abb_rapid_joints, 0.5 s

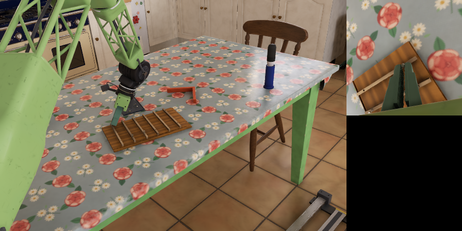R joints 7 53 98 30 52 -129, 840 -2 21, -25 43 -87, 97 19 -18, 6. Torso joints 609. Base. Camera -150 -360 633, 86 10 -50, 8 -99 -7
MoveAbsJ [7.1,52.9,97.6,29.7,52.2,-128.6], vmax, fine, tool0;
g_MoveTo 5.6;
Set_torso [609.0];
Set_base [0.0,0.0,0.0];

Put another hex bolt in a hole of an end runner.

MoveAbsJ [7.1,53.4,97.7,29.9,51.7,-128.9], vmax, fine, tool0;
g_MoveTo 0.0;
